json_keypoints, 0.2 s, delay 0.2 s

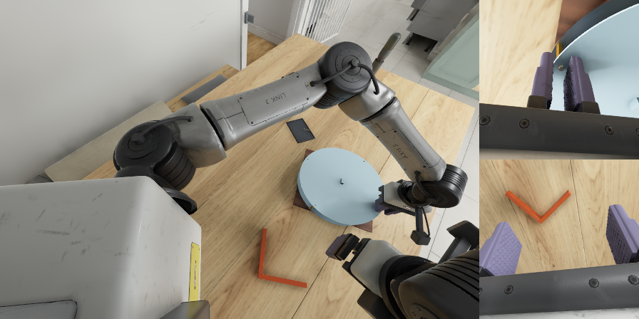R 363 38 274, 13 11 -98, 64 -77 0, 94. L 608 181 67, 0 0 -100, -90 44 0, 16. Base. Camera 166 66 614, 4 49 -87, 100 -8 0
{"right": {"points": [346.5, 24.4, 392.5, 326.1, 81.7, 274.4, 399.4, -5.6, 274.4]}, "left": {"points": [608.6, 180.8, 187.0, 592.4, 189.0, 67.1, 624.4, 173.5, 66.9]}, "base": [0.0, 0.0, 0.000]}

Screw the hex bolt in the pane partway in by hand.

{"right": {"points": [346.0, 24.4, 392.0, 325.5, 81.7, 273.9, 398.8, -5.6, 273.8]}, "left": {"points": [608.8, 180.6, 186.0, 590.9, 177.5, 66.1, 625.8, 184.2, 66.0]}}
